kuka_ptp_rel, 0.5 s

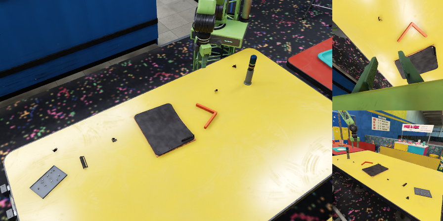R joints -8 24 124 0 32 -118, 658 79 1016, 0 0 -100, 81 58 0, 54. Torso joints 630. Base. Camera 1853 363 1971, -63 -26 -73, -36 93 -3

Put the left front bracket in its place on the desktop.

PTP_REL {A1 5.06, A2 6.31, A3 -6.75, A4 -3.58, A5 -1.39, A6 -4.18}
GRIP(46.4)
